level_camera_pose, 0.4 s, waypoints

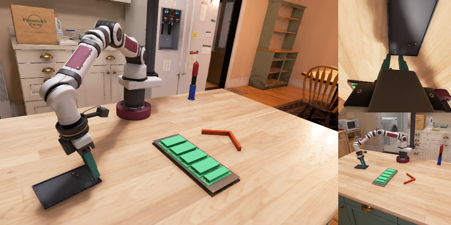R -175 395 470, 19 96 18, -68 0 74, 22. Camera 431, 4 39 92, 100 -9 0
R456599367519596518432500574022

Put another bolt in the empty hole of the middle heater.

R456603367519596518431500573010
